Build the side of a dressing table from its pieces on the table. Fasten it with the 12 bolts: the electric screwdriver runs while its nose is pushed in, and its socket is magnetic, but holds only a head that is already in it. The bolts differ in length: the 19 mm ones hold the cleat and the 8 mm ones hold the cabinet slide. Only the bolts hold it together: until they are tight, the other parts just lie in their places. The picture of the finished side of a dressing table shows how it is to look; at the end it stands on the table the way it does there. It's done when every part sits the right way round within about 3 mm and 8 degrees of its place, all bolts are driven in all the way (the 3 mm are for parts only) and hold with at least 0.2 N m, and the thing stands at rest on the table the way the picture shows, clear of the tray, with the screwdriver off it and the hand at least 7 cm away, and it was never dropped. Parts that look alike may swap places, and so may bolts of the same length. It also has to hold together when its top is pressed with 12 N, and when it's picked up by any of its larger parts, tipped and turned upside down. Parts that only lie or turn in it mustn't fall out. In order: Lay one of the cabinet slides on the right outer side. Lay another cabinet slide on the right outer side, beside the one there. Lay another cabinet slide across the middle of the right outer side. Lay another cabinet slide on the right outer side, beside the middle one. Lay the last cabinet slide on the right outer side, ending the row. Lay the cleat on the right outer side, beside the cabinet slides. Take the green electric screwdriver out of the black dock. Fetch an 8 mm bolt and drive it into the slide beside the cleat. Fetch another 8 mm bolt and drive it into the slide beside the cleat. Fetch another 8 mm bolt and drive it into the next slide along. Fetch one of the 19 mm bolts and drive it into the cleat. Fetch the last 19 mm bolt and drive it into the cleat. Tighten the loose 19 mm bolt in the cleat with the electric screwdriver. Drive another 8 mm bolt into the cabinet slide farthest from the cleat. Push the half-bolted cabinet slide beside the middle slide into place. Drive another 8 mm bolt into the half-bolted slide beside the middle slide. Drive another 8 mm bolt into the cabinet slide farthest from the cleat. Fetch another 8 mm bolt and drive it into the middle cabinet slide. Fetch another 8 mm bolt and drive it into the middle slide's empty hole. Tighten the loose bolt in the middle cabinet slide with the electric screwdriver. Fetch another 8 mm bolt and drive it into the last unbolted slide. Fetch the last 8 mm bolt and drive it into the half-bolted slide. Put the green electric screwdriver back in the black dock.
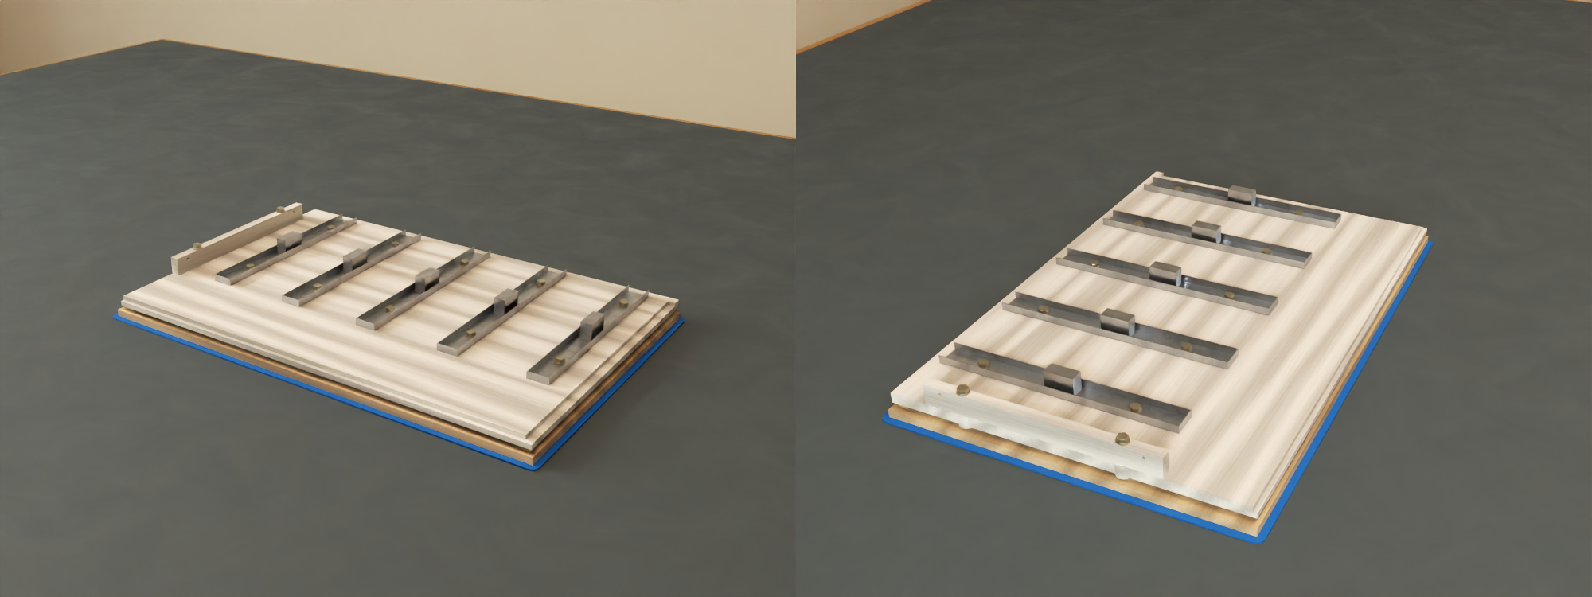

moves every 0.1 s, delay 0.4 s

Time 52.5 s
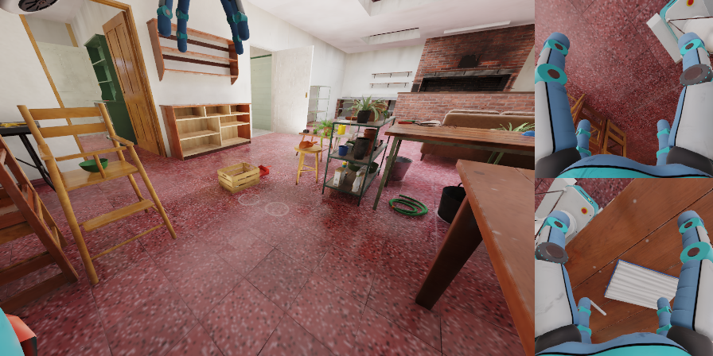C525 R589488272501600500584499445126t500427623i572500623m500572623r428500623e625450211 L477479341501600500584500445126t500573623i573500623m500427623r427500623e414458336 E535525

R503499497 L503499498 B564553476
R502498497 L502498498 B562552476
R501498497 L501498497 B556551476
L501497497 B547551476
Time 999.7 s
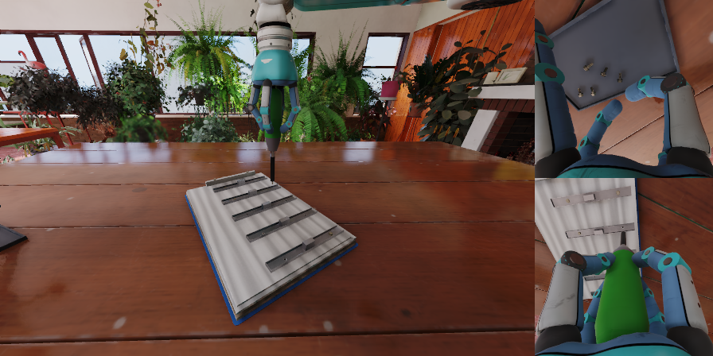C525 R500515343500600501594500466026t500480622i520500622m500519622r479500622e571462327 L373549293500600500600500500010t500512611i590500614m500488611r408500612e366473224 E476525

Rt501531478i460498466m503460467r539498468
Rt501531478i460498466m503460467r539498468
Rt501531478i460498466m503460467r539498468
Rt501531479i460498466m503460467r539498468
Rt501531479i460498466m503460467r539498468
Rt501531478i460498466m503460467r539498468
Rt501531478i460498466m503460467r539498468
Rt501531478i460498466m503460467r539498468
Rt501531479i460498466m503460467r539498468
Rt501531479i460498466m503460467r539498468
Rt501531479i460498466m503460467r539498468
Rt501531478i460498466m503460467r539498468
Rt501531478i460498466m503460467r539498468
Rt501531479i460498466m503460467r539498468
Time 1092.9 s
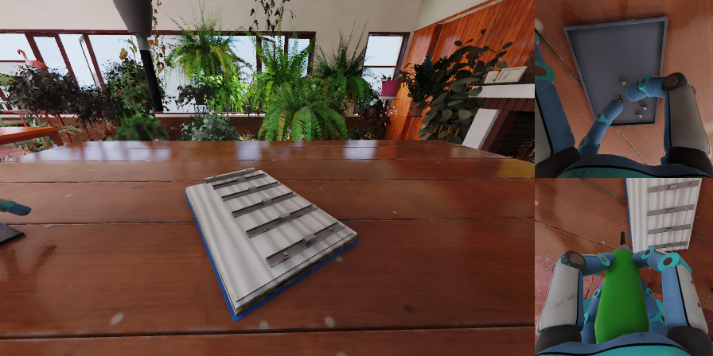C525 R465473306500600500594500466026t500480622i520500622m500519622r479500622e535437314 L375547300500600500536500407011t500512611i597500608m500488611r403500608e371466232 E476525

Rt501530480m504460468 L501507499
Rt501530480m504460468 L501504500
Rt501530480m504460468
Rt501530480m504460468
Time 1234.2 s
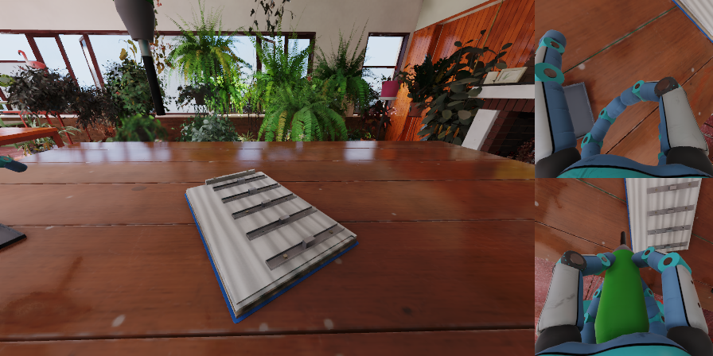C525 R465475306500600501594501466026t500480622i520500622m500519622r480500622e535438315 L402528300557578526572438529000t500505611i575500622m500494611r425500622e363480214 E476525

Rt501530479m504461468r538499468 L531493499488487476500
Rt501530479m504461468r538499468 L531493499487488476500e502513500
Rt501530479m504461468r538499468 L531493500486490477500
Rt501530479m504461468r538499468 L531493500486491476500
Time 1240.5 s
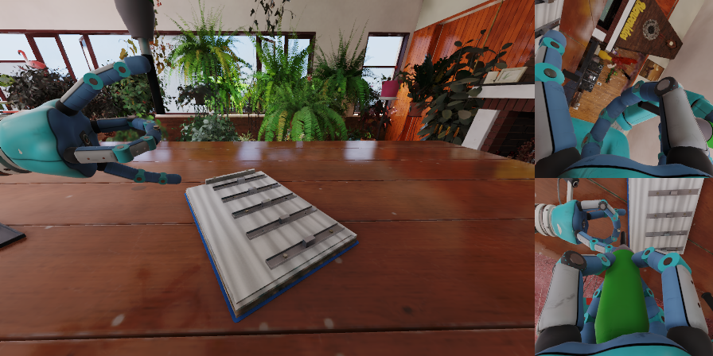C525 R465474306500600501597500475026t500480622i520500622m500519622r480500622e535438315 L463512307591499541460475588000t500505610i575500622m500494611r425500622e375507225 E476525

Rt501530479m504461468r538499468
Rt501530479m504461468r538499468 Lt500495496
Rt501530479m504461468r538499468
Rt501530479m504461468r538499468
Rt501530479m504461468r538499468
Rt501530479m504461468r538499468
Rt501530479m504461468r538499468
Rt501530479m504461468r538499468
Rt501530479m504461468r538499468
Rt501530479m504461468r538499468
Rt501530479m504461468r538499468
Rt501530479m504461468r538499468
Rt501530479m504461468r538499468
Rt501530479m504461468r538499468
Rt501530479m504461468r538499468
Rt501530479m504461468r538499468
Rt501530479m504461468r538499468
Rt501530479m504461468r538499468
Rt501530479m504461468r538499468
Rt501530479m504461468r538499468
Rt501530479m504461468r538499468
Rt501530479m504461468r538499468
Rt501530479m504461468r538499468
Rt501530479m504461468r538499468
Rt501530479m504461468r538499468
Rt501530479m504461468r538499468
Rt501530480i460499466m504461468
Rt501530480i460499466m504461468
Rt501530479m504461468r538499468
Rt501530479i460499466m504461468r538499468
Rt501530480i460499466m504461468 L503497500
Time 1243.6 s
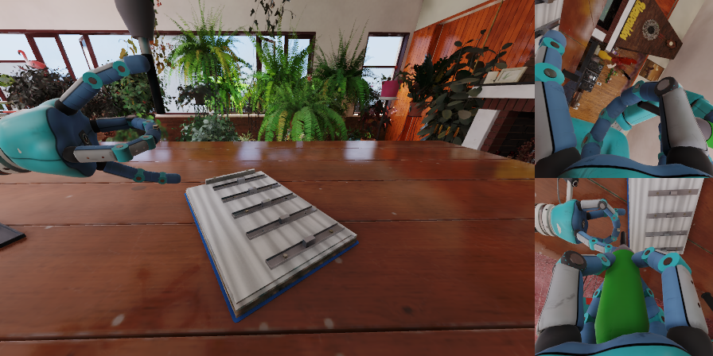C525 R465474306500600501597500475026t500480622i520500622m500519622r480500622e535438315 L463512307591499541460475588000t500505611i575500622m500494611r425500622e375507225 E476525

Rt501530480i460499466m504461468 L505494500
Rt501530480i460499466m504461468 L506492500
Rt501530479i460499466m504461468r538499468 L505492500
Rt501530479i460499466m504461468r538499468 L504493500
Rt501530480i460499466m504461468 L502493500
Rt501530480i460499466m504461468 L500494499
Rt501530479i460499466m504461468r538499468
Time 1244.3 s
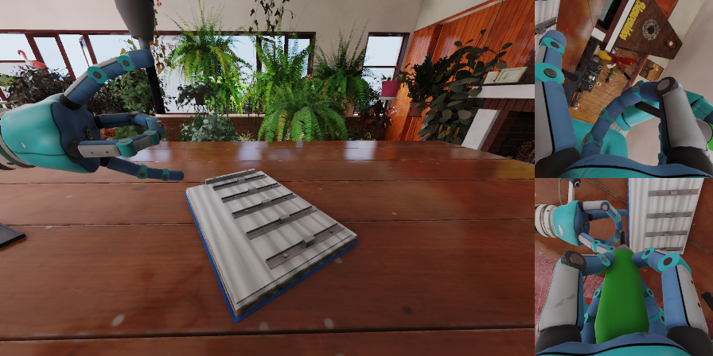C525 R465474306500600501597500475026t500480622i520500622m500519622r480500622e535438315 L464510308591499541460476588000t500505611i575500622m500494611r425500622e375506226 E476525

Rt501530479i460499466m504461468r538499468 L500498500
Rt501530480i460499466m504461468
Rt501530479i460499466m504461468r538499468 L501497500
Rt501530479i460499466m504461468r538499468
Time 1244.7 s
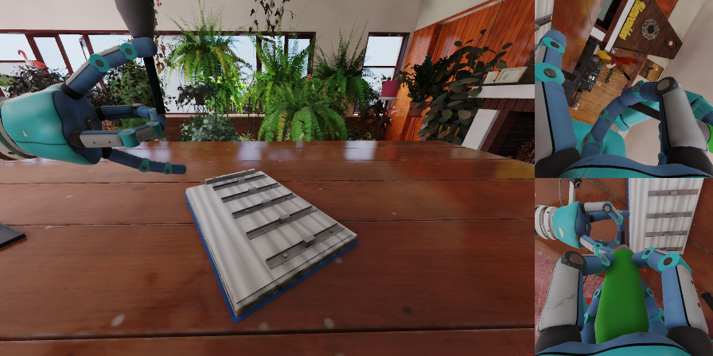C525 R465474306500600501597500475026t500480622i520500622m500519622r480500622e535438315 L465508308591499541460475588000t500505611i575500622m500494611r425500622e375505227 E476525

Rt501530480i460499467m504461468r538499469
R501499498500499500500t501530479i460499466m504461468r538499468
Rt501530479i460499466m504461468r538499468
Rt501530479i460499466m504461468r538499468 L500497498
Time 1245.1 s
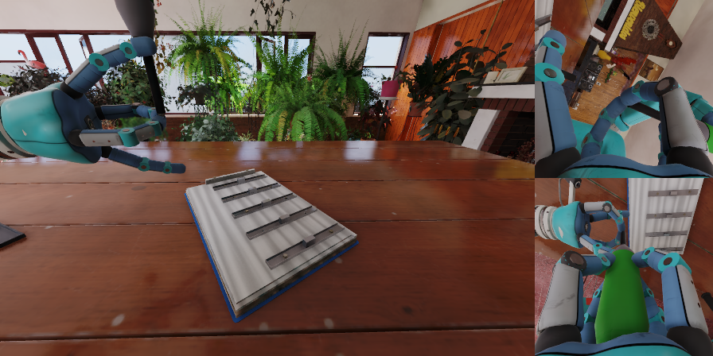C525 R465474306500600501597500475026t500480622i520500622m500519622r480500622e535438315 L465508308591499541460475588000t500505610i575500622m500494611r425500622e375505227 E476525

R500498499t501530480i460499467m504461468r538499469
Rt501530479i460499466m504461468r538499468
Rt501530479i460499466m504461468r538499468
Rt501530479i460499466m504461468r538499468
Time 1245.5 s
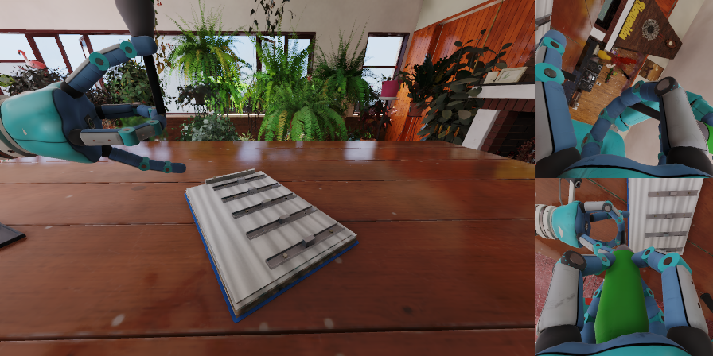C525 R465474306500600501597501475026t500480622i520500622m500519622r480500622e535438315 L465508308591499541460475588000t500505610i575500622m500494611r425500622e375505227 E476525

Rt501530479i460499466m504461468r538499468
Rt501530479i460499466m504461468r538499468
Rt501530479i460499466m504461468r538499468 Lt500496497m500509493
Rt501530479i460499466m504461468r538499468 L501498499t500497498m500507495
Rt501530479i460499466m504461468r538499468 L501498498t500498499m500505496r499500500
Rt501530479i460499466m504461468r538499468 Lt500499499i503500499m500504497r497500499
Rt501530479i460499466m504461468r538499468 L501498498i506500497m500503497r494500498
Rt501530479i460499466m504461468r538499468 Li507500496m500503498r493500497
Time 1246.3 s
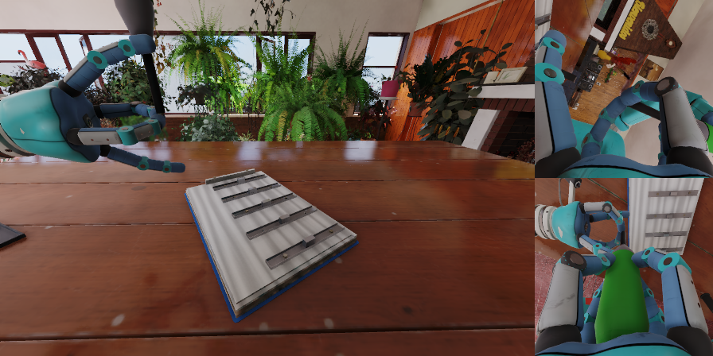C525 R465474306500600501597501475026t500480622i520500622m500519622r480500622e535438315 L465507308591499541460475588000t500505611i575500622m500494611r425500622e375505227 E476525

Rt501530480i460499466m504461468r538499469 L501498499t500499500i508500496m500502498r493500496
Rt501530480i460499466m504461468r538499469 Lt500500501i507500496r494500496
Rt501530480i460499466m504461468r538499469 Li506500496r494500496
Rt501530479i460499466m504461468r538499468 Li505500497m500502499r494500496
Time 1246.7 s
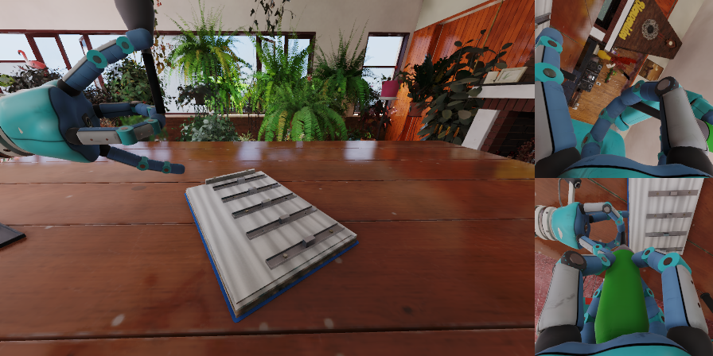C525 R465474306500600501597500475026t500480622i520500622m500519622r480500622e535438315 L465507307591499541460475588000t500506611i579500620m500494611r420500620e375505227 E476525

Rt501530479i460499466m504461468r538499468 Lt500500499i504500497m500501499
Rt501530479i460499466m504461468r538499468 L501500499t500499499i503500498m500500501r497500497
R501498499500500500500t501530479i460499466m504461468r538499468 L500498499i503500497r498500498
Rt501530479i460499466m504461468r538499468 L500498499r498500498
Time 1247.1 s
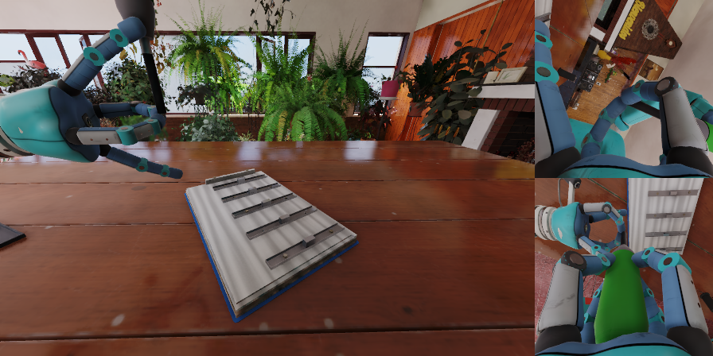C525 R465474306500600501597500475026t500480622i520500622m500519622r480500622e535438315 L465507308591499541460475588000t500506611i587500615m500495610r413500616e374505227 E476525

R500497499t501530479i460499466m504461468r538499468 Lr498500499
Rt501530480i460499466m504461468r538499469
Rt501530479i460499466m504461468r538499468
Rt501530479i460499466m504461468r538499468 L501498499
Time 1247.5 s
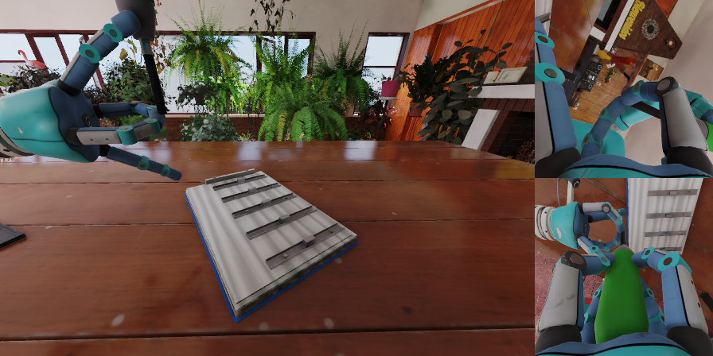C525 R465474306501600501597500475026t500480622i520500622m500519622r480500622e535438315 L465507308591499541460475588000t500505611i590500614m500495610r409500613e374505227 E476525

Rt501530479i460499466m504461468r538499468
Rt501530479i460499466m504461468r538499468 L501501499
Rt501530479i460499466m504461468r538499468 L501505500i504500496
Rt501530479i460499466m504461468r538499468 L500508500r499500499
Rt501530480i460499467m504461468r538499469 L500508500
Rt501530480i460499466m504461468r538499469 L500505500
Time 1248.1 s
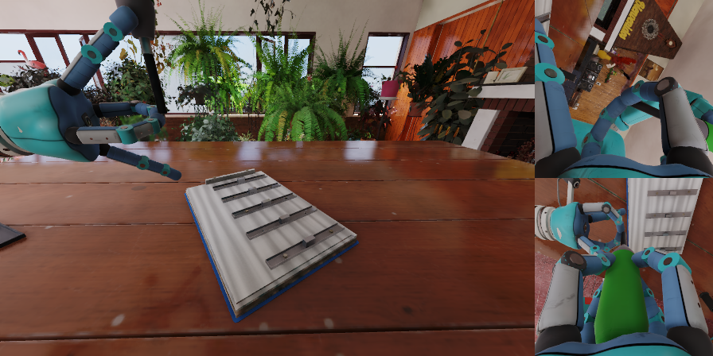C525 R465474306501600501597500475026t500480622i520500622m500519622r480500622e535438314 L465507307591499541460475588000t500505611i590500614m500495610r408500612e374505227 E476525

Rt501530480i459499466m504461468r538499469
Rt501530480i460499466m504461468r538499469
Rt501530480i460499466m504461468r538499469
Rt501530480i460499466m504461468r538499469
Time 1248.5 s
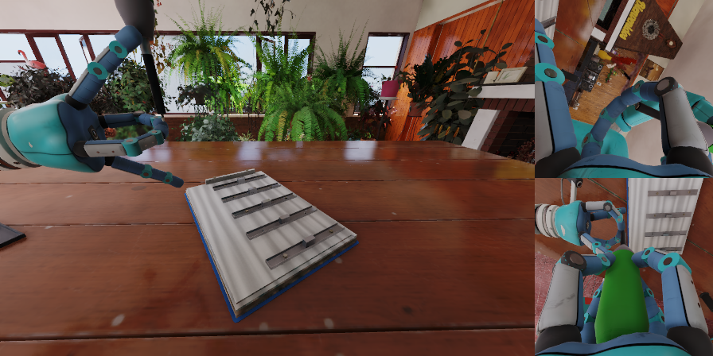C525 R465474306500600501597500475026t500480622i520500622m500519622r480500622e535438314 L465511308591499541460475588000t500505611i590500614m500495611r407500611e375507227 E476525

Rt501530480i460499466m504461468r538499469
Rt501530480i460499466m504461468r538499469
Rt501530480i460499466m504461468r538499469
Rt501530480i460499466m504461468r538499469
Rt501530480i460499466m504461468r538499469
Rt501530480i460499466m504461468r538499469
Rt501530480i460499466m504461468r538499469 L496498497t500501500i504500497
Rt501530480i460499466m504461468r538499469 L487498492t500503500m500497500r499500499
Rt501530480i460499466m504461468r538499469 L475499488501500502500t500505500m500494500r498500498
Rt501530480i460499466m504461468r538499469 L463501486504500506500t500505500i503500497m500494500r497500498
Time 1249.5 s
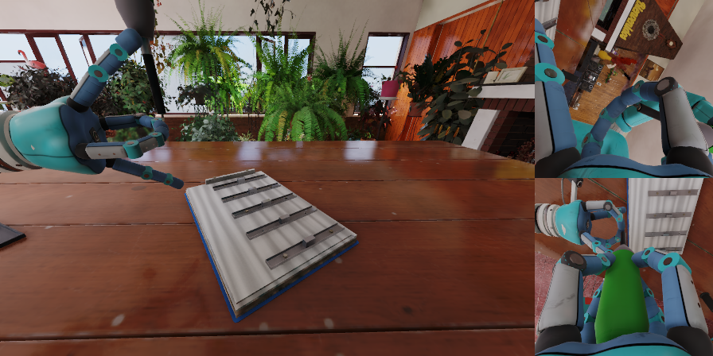C525 R465474306500600501597500475026t500480622i520500622m500519622r479500622e535438315 L465511308591499541460475588000t500505611i590500614m500495611r407500611e376507227 E476525

R505500499t501530480i460499466m504461468r538499469 L454504488510501514500i503500497
R514504501500501500500t501530480i460499466m504461468r538499469 L451507492517504527500i503500497
R525510505t501530480i460499466m504461468r538499469 L451508496522507535500
R537515507500502501500t501530480i460499466m504461468r538499469 L451509499524510537500
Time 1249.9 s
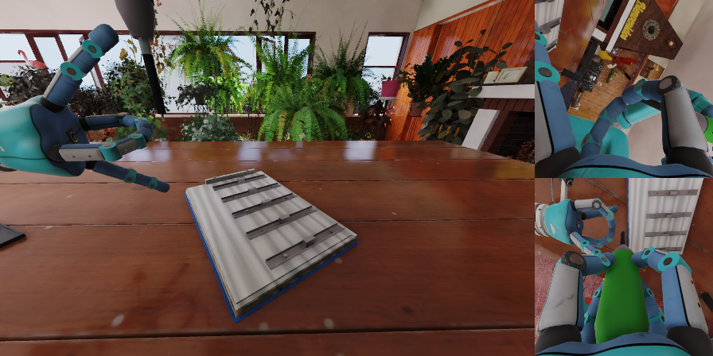C525 R465474306500600501597500475026t500480622i520500622m500519622r479500622e535438314 L459511305591500541460474588002t500508611i593500611m500493611r406500610e373506222 E476525

R544518508500503501500t501530480i460499466m504461468r538499469 L450511499523513537500
R547518508500503500500t501530480i460499466m504461468r538499469 L451510499521516536500
R548519508500503500500t501530480i459499466m504461468r538499469 L451510499519519535500
R547520509500503500500t501530480i459499466m504461468r538499469 L451510499517522534500
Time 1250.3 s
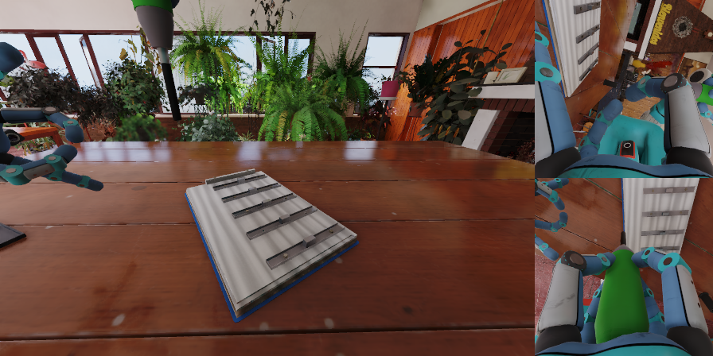C525 R471477308500600501597500475026t500480622i520500622m500519622r479500622e541440318 L438515302589524539480443580010t500511611i593500611m500489611r404500609e365494213 E476525

R547520509t501530480i460499466m504461468r538499469 L450510500516525534500e501482508
R547519509500502500500t501530480i460499466m504461468r538499469 L450510500514527533500
R542520507500503500500t501530479i460499465m504461468r538499468 L450510499511530532500
R531523505t501530479i459499465m504461468r538499468 L451512499508532531500
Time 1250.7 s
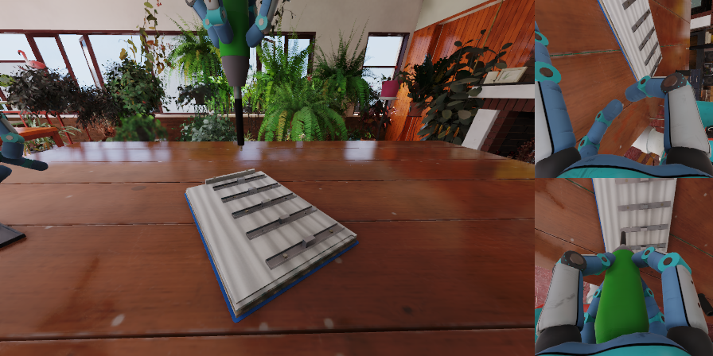C525 R491487312499600501595501470026t500480622i520500622m500519622r480500622e562445323 L415521301574559532535425555010t500512611i593500611m500489611r404500609e363484213 E476525

R519526503t501530480i459499466m504461468r538499469 L451511499505534530500
R510528501t501530480i460499466m504461468r538499469 L451511498502535528500
R504526500t501530480i460499466m504461468r538499469 L454512498499536526500
R501520499500501500500t501530479i459499465m504461468r538499469 L459513499497535524500
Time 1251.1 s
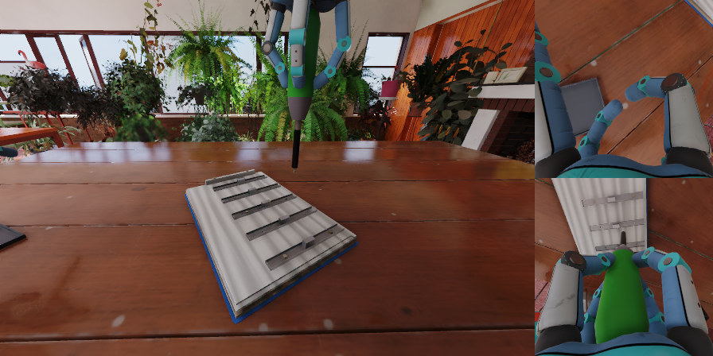C525 R511497316499600501594501467026t500480622i520500622m500519622r480500622e583451323 L392528300549585521584448515010t500512611i593500611m500489611r404500609e363478217 E476525

R500512499t501530479i459499465m504461468r538499469 L468515500496527518500
Rt501530480i460499466m504461468r538499469 L481522499497514510500
Rt501530480i460499466m504461468r538499469 L492525499499505504500
R500497499t501530480i460499466m504461468r538499469 L498522499
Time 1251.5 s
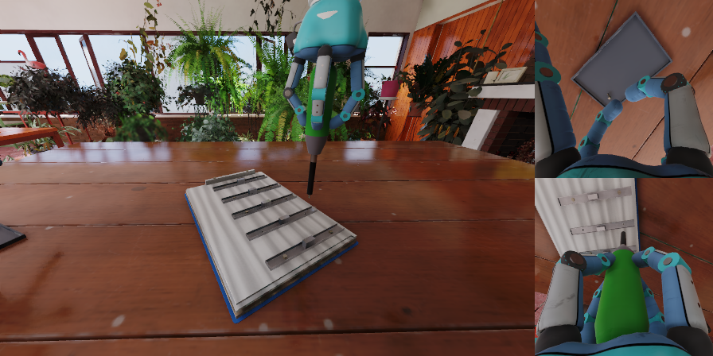C525 R516510317499600501594501466026t500480622i520500622m500519622r480500622e589458322 L369534299516598506593487465010t500512611i593500611m500489611r404500609e366476224 E476525

Rt501530479i459499465m504461468r538499469 L501514499
Rt501530479i459499465m504461468r538499469 L501505499
Rt501530480i460499466m504461468r538499469
Rt501530480i460499466m504461468r538499469
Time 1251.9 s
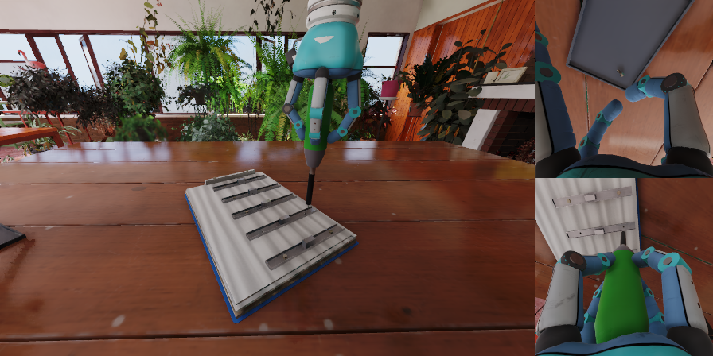C525 R516514317499600501594501465026t500480622i520500622m500519622r480500622e589460323 L359544299500600499581500442010t500512611i593500611m500489611r404500609e368479228 E476525

Rt501530480i460499466m504461468r538499469
Rt501530479i459499465m504461468r538499469
Rt501530479i459499465m504461468r538499469
Rt501530480i460499466m504461468r538499469
Rt501530480i460499466m504461468r538499469
Rt501530480i460499466m504461468r538499469
Rt501530479i459499465m504461468r538499469
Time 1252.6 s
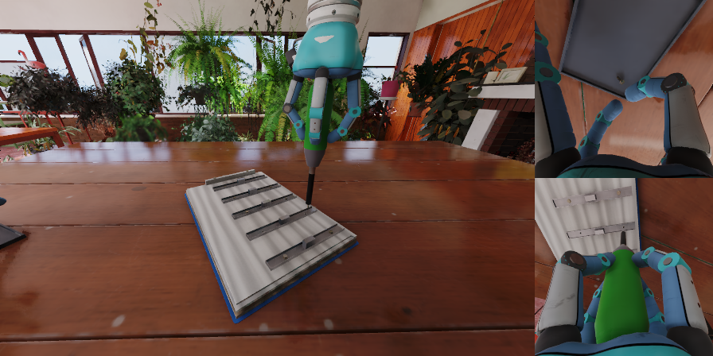C525 R516514317499600501594501465026t500480622i520500622m500519622r480500622e589460323 L359548299500600500582500442010t500512611i593500611m500489611r404500609e369481229 E476525

Rt501530479i459499465m504461468r538499469
Rt501530480i460499466m504461468r538499469
Rt501530480i460499466m504461468r538499469
Rt501530480i460499466m504461468r538499469
Rt501530479i459499465m504461468r538499469
Rt501530479i459499465m504461468r538499469
Rt501530480i460499466m504461468r538499469
Rt501530480i460499466m504461468r538499469
Rt501530480i460499466m504461468r538499469
Rt501530479i459499465m504461468r538499469
Rt501530479i459499465m504461468r538499469
Rt501530480i460499466m504461468r538499469
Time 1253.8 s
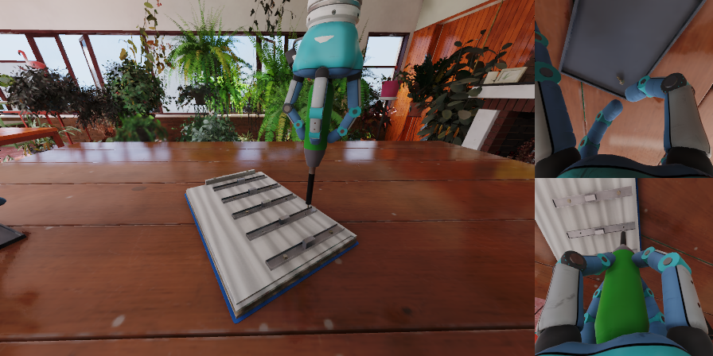C525 R516514317499600501594501466026t500480622i520500622m500519622r480500622e589460323 L359548299500600500582500442010t500512611i593500611m500489611r404500609e369481229 E476525

Rt501530480i460499466m504461468r538499469
Rt501530480i460499466m504461468r538499469
Rt501530479i459499465m504461468r538499469
Rt501530479i459499465m504461468r538499469
Rt501530480i460499466m504461468r538499469
Rt501530479i460499466m504461468r538499469
Rt501530480i460499466m504461468r538499469
Rt501530479i459499465m504461468r538499469
Rt501530479i459499465m504461468r538499469
Rt501530480i460499466m504461468r538499469
Rt501530479i460499466m504461468r538499469
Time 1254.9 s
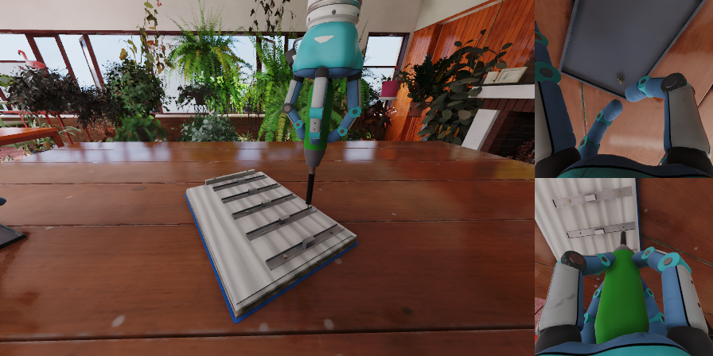C525 R516514317499600501594501465026t500480622i520500622m500519622r480500622e589460323 L359548299500600500582500442010t500512611i593500611m500489611r404500609e369481229 E476525

Rt501530480i460499466m504461468r538499469
Rt501530479i459499465m504461468r538499469
Rt501530479i459499465m504461468r538499469
Rt501530480i460499466m504461468r538499469
Rt501530479i460499466m504461468r538499469
Rt501530479i460499465m504461468r538499469
Rt501530479i459499465m504461468r538499469
Rt501530479i459499465m504461468r538499469
Rt501530479i460499466m504461468r538499469
Rt501530479i460499466m504461468r538499469
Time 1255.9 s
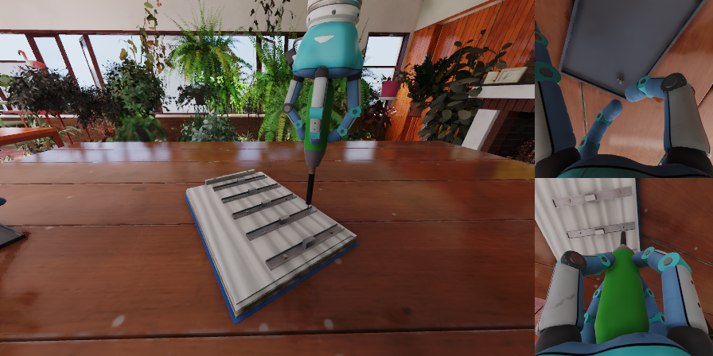C525 R516514317499600501594501465026t500480622i520500622m500519622r480500622e589460323 L359548299500600500582500442010t500512611i593500611m500489611r404500609e369481229 E476525

Rt501530480i460499466m504461468r538499469
Rt501530479i459499465m504461468r538499469
Rt501530479i459499465m504461468r538499469
Rt501530480i460499466m504461468r538499469
Rt501530479i460499466m504461468r538499469
Rt501530479i460499465m504461468r538499469
Rt501530479i459499465m504461468r538499469
Rt501530479i459499465m504461468r538499469
Rt501530479i460499466m504461468r538499469
Rt501530479i460499466m504461468r538499469
Rt501530480i460499466m504461468r538499469
Rt501530479i459499465m504461468r538499469
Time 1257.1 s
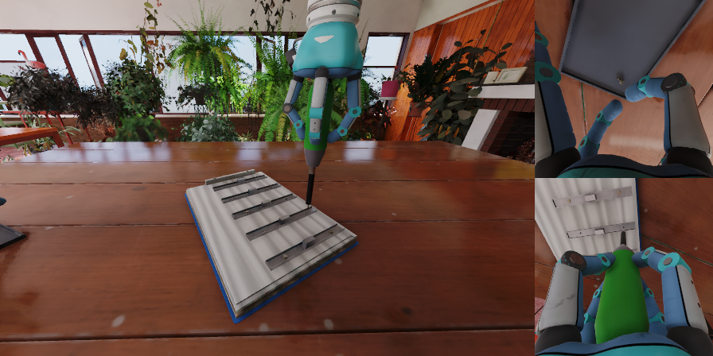C525 R516514317499600501594501465026t500480622i520500622m500519622r480500622e589460323 L359548299500600500582500442010t500512611i593500611m500489611r404500609e369481229 E476525

Rt501530479i459499465m504461468r538499469
Rt501530480i460499466m504461468r538499469
R500499499t501530479i460499466m504461468r538499469 L501500500
R500503501t501530479i460499465m504461468r538499469 L502505501501504500500
R499507503t501530479i459499465m504461468r538499469 L503510502501507500500
R499506502t501530479i459499465m504461468r538499469 L502511502500507500500
R500504501t501530479i460499466m504461468r538499469 L502510501500506500500
R500501500t501530479i460499466m504461468r538499469 L501509500
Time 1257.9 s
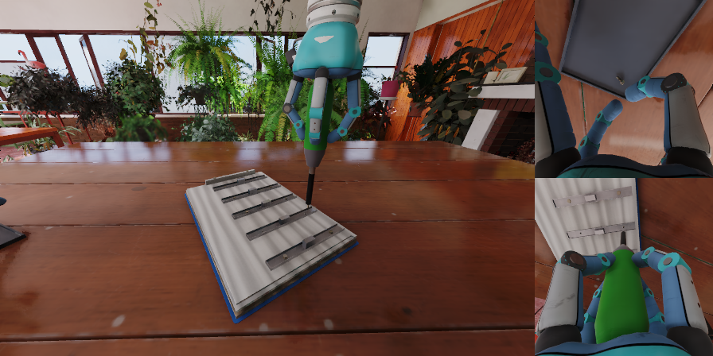C525 R516514317499600501594501466026t500480622i520500622m500519622r480500622e589460323 L359548299500600500582500442010t500512611i593500611m500489611r404500609e369481229 E476525

Rt501530480i460499466m504461468r538499469 L501507499
Rt501530479i459499465m504461468r538499469 L501504499
Rt501530479i459499465m504461468r538499469
Rt501530480i460499466m504461468r538499469
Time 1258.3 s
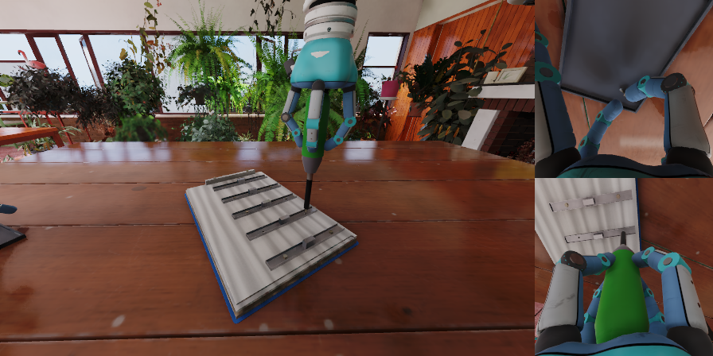C525 R516517319499600501594501466026t500480622i520500622m500519622r480500622e589462323 L360553300500600500575500434010t500512611i593500611m500489611r404500609e370484230 E476525

Rt501530479i460499466m504461468r538499469 Lm500499501
Rt501530479i460499465m504461468r538499469
Rt501530479i459499465m504461468r538499469
Rt501530479i459499465m504461468r538499469
Rt501530479i460499466m504461468r538499469 Lm500499501
Rt501530479i460499466m504461468r538499469
R500498499t501530480i460499466m504461468r538499469
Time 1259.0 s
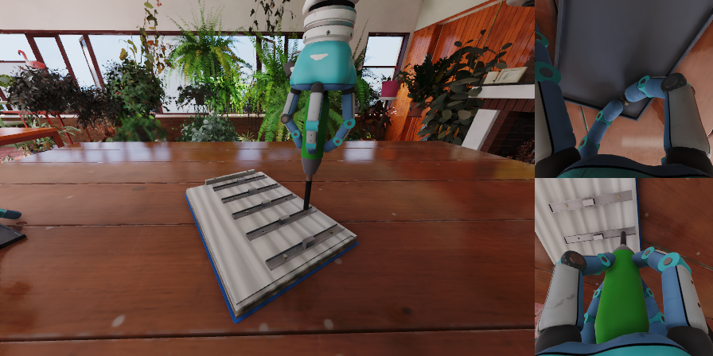C525 R516518319499600501594501466026t500480622i520500622m500519622r480500622e588462323 L361555300500600500575500434010t500512611i593500611m500488611r404500609e370485230 E476525

R500499499t501530479i459499465m504461468r538499469
R500500499t501530479i459499465m504461468r538499469e500498500
R500502499t501530480i460499466m504461468r538499469 Lm500498501
Rt501530479i460499466m504461468r538499469
R501500499t501530479i460499465m504461468r538499469 L500499499m500499500
Rt501530479i459499465m504461468r538499469
Rt501530479i459499465m504461468r538499469
Rt501530479i460499466m504461468r538499469
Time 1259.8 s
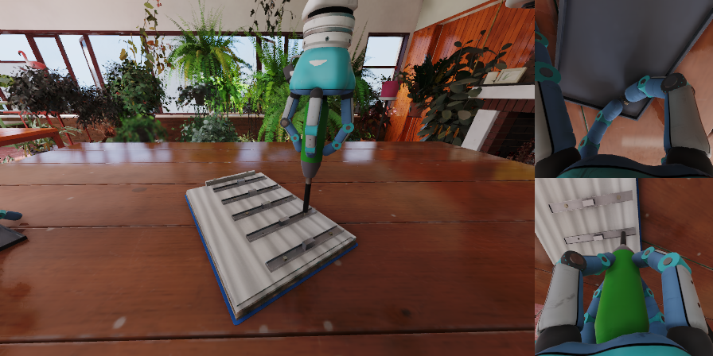C525 R516519319499600501594501466026t500480622i520500622m500519622r480500622e588462323 L360556300500600500575500434010t500512611i593500611m500488611r404500609e370485230 E476525

Rt501530479i460499466m504461468r538499469
Rt501530480i460499466m504461468r538499469 Lm500500501
Rt501530479i459499465m504461468r538499469
Rt501530479i459499465m504461468r538499469
Rt501530480i460499466m504461468r538499469
Rt501530479i460499466m504461468r538499469
R500498499t501530479i460499465m504461468r538499469
R500500499t501530479i459499465m504461468r538499469
R500501499t501530479i459499465m504461468r538499469 Lm500499500
R500502499t501530479i460499466m504461468r538499469
Rt501530479i460499466m504461468r538499469 L500499500
R501501499t501530479i460499466m504461468r538499469
Rt501530479i460499466m504461468r538499469
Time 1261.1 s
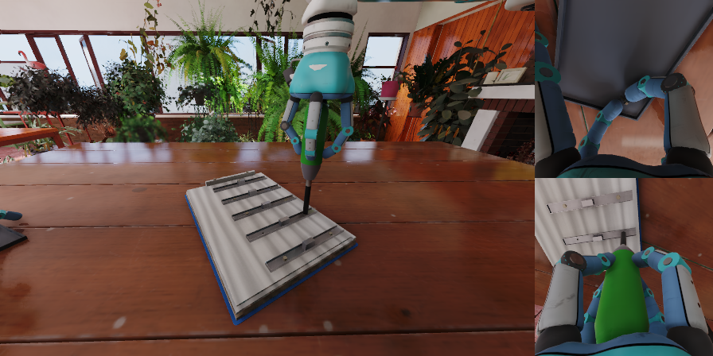C525 R516520319499600501594501466026t500480622i520500622m500519622r480500622e588463323 L360556300500600500575500434010t500512611i593500611m500488611r404500609e370485230 E476525

Rt501530479i460499466m504461468r538499469
Rt501530479i460499466m504461468r538499469
Rt501530479i460499466m504461468r538499469 Lm500498501
Rt501530479i460499466m504461468r538499469
Rt501530479i460499466m504461468r538499469 Lm500498502
Rt501530479i460499466m504461468r538499469 L500499500
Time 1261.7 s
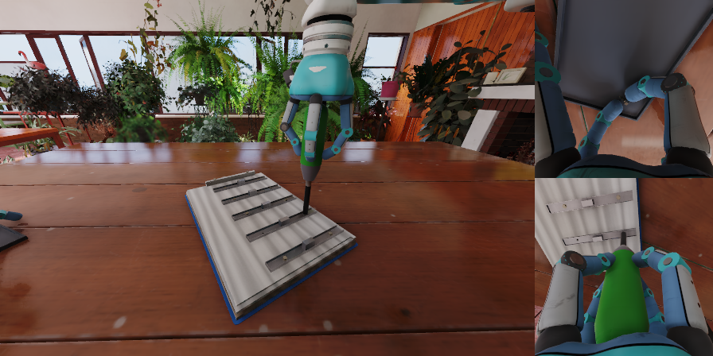C525 R516521319499600501594501466026t500480622i520500622m500519622r480500622e588463323 L360556300500600500575500434010t500512611i593500611m500488611r404500609e370485231 E476525

Rt501530479i460499466m504461468r538499469 L500500500
Rt501530479i460499466m504461468r538499469
Rt501530479i460499466m504461468r538499469 L501501499
Rt501530479i460499466m504461468r538499469 L502501498
Rt501530479i460499466m504461468r538499469 L503501497
Rt501530479i460499466m504461468r538499469
Rt501530479i460499466m504461468r538499469
Rt501530479i460499466m504461468r538499469 L501501498
Rt501530479i460499466m504461468r538499469
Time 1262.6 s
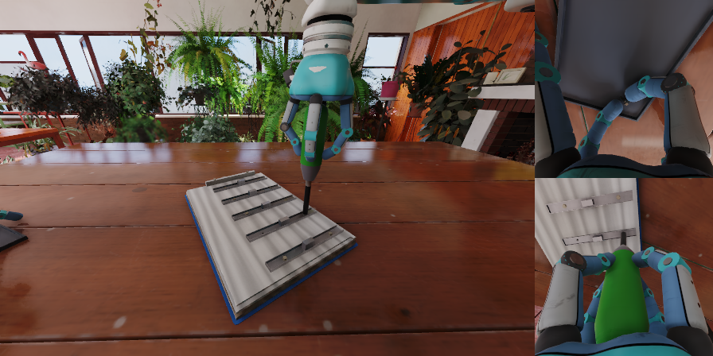C525 R516521319499600501594501466026t500480622i520500622m500519622r480500622e588463323 L361556300500600501575501434010t500512611i593500611m500488611r404500609e370485230 E476525

Rt501530479i460499466m504461468r538499469
Rt501530479i460499466m504461468r538499469
Rt501530479i460499466m504461468r538499469
Rt501530479i460499466m504461468r538499469 Lt500497500m500503501
Rt501530479i460499466m504461468r538499469 Lt500495500m500505500
Rt501530479i460499466m504461468r538499469 Lm500505500
Rt501530479i460499466m504461468r538499469 Lt500495500m500505500
Rt501530479i460499466m504461468r538499469 Lt500495500m500505500
Rt501530479i460499466m504461468r538499469 Lm500505500
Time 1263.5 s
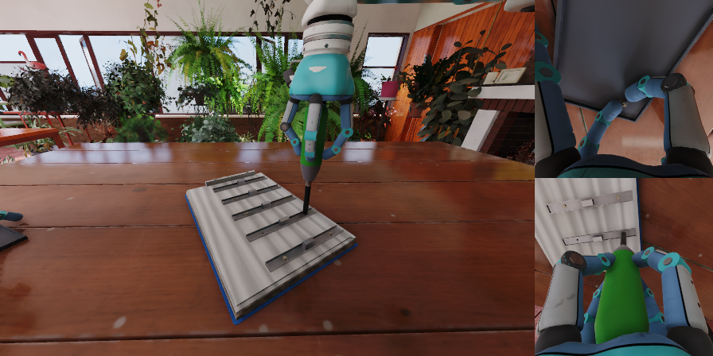C525 R516521319499600501594501466026t500480622i520500622m500519622r480500622e588463323 L361556300499600501575501434010t500511611i593500611m500488611r404500609e370485230 E476525

Rt501530479i460499466m504461468r538499469 Lt500500499i503500498m500502498
Rt501530479i460499466m504461468r538499469 Lt500498497i500500499m500505495r503500503
Rt501530479i460499466m504461468r538499469 Li498500502r505500504
Rt501530479i460499466m504461468r538499469 Li495500504m500504497r505500504
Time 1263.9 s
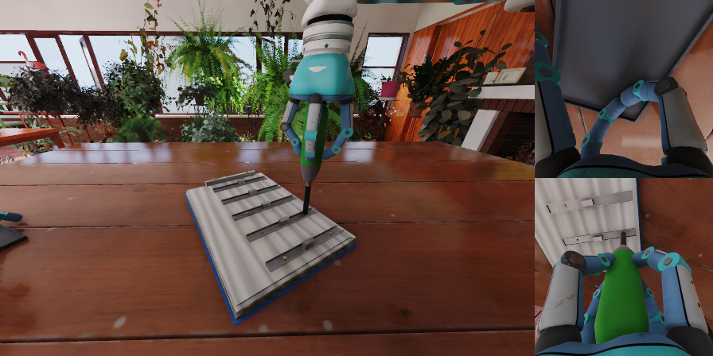C525 R516521319499600501594501466026t500480622i520500622m500519622r480500622e588463323 L361556300500600501575501434000t500505611i593500611m500493611r404500609e370485230 E476525

Rt501530479i460499466m504461468r538499469 Li495500504m500505497r505500504
Rt501530479i460499466m504461468r538499469 L501497499t500497498m500506496r505500504
Rt501530479i460499466m504461468r538499469 L500493498t500496497m500507495r505500504
Rt501530479i460499466m504461468r538499469 L498487497t500495497i499500501m500508495
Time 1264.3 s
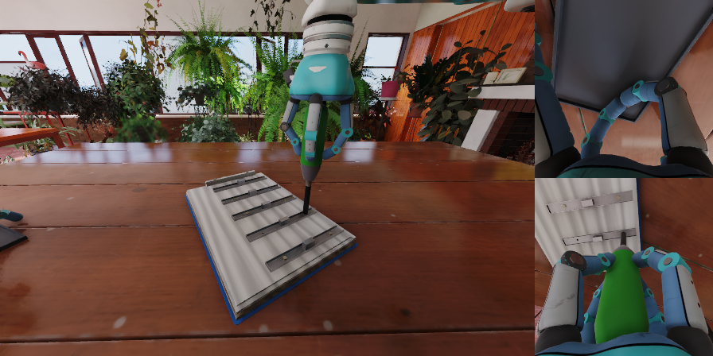C525 R516521319499600501594501466026t500480622i520500622m500519622r480500622e588463323 L361556300500600501575501434000t500505610i593500611m500494610r406500611e370485230 E476525

Rt501530479i460499466m504461468r538499469 L497483497t500495496m500509494
Rt501530479i460499466m504461468r538499469 L497483496t500494496i501500500m500510493
Rt501530479i460499466m504461468r538499469 L498486496t500494495
Rt501530479i460499466m504461468r538499469 L498491498i499500501r501500501
